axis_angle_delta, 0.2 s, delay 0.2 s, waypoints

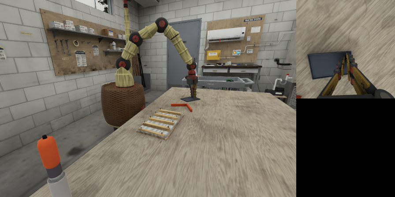R 584 297 784, 10 11 -99, 66 74 15, 6. Base. Camera 716 -966 1141, -41 86 -29, 91 42 -3

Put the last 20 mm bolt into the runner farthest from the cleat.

position: 0.0 0.0 0.0; rotation: -0.64 0.59 0.49 0.2; gripper: 1.1
base: 0.0 0.0 0.0
